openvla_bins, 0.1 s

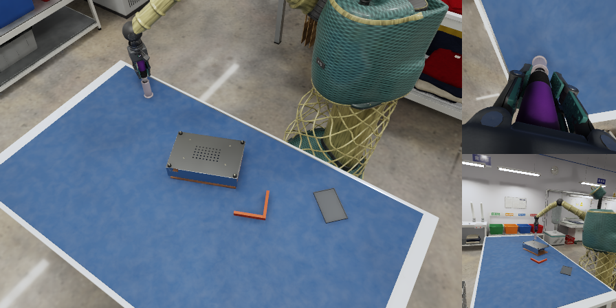R -434 -405 1800, 1 59 81, -90 36 -26, 35. Base. Camera 2132, -1 -59 -81

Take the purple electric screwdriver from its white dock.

128 119 115 128 128 128 57 128 128 128
